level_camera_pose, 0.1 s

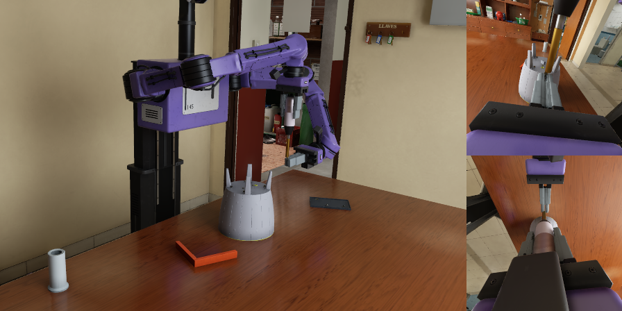R 198 257 1534, 0 100 0, 80 0 -60, 35. L 208 423 1539, -74 11 -66, -67 0 74, 3. Base. Camera 619, 1 26 97, 100 -4 0
R549564633500600500580500440035 L552606635426511434433500574003 B500500500

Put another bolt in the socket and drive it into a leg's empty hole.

R549565633500600500580500440026 L552606635426511434433500574005
